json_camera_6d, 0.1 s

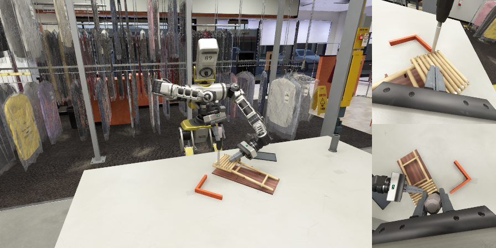R 171 66 1016, 27 96 2, -78 23 -58, 27. L 244 191 1098, -85 52 -4, -24 -31 92, 0. Base. Camera 630, -2 -94 -34
{"right": {"position": [0.171, 0.066, 1.016], "rotation": [0.566, -0.141, -0.812, -0.779, 0.230, -0.583], "gripper": 0.027}, "left": {"position": [0.244, 0.191, 1.098], "rotation": [-0.467, -0.792, -0.394, -0.242, -0.314, 0.918], "gripper": 0.000}, "base": [0.000, 0.000, 0.000]}

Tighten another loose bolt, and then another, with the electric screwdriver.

{"right": {"position": [0.171, 0.066, 1.015], "rotation": [0.567, -0.135, -0.812, -0.779, 0.230, -0.583], "gripper": 0.000}, "left": {"position": [0.245, 0.196, 1.101], "rotation": [-0.474, -0.785, -0.399, -0.240, -0.320, 0.916], "gripper": 0.005}, "base": [0.000, 0.000, 0.000]}
